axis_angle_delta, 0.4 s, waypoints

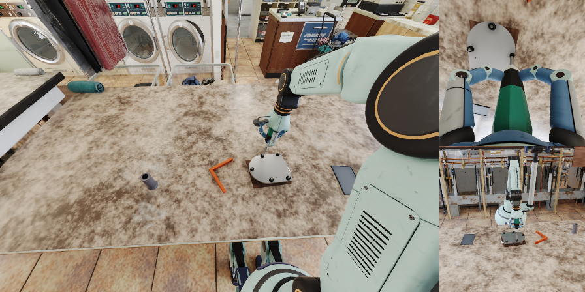R 457 -24 164, -2 4 -100, 96 -27 -3, 29, tips 0 -23 132, 19 10 132, -20 12 131. Base. Camera 57 207 639, 62 -3 -78, -4 -100 0

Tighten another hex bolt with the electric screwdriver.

position: 0.0 0.1 -0.3; rotation: 0.95 -0.30 0.08 0.1; gripper: 1.4; thumb: 0.0 1.8 -1.2; index: -2.6 -1.4 -2.1; middle: 2.3 -1.4 -2.0
base: 0.0 0.0 0.0
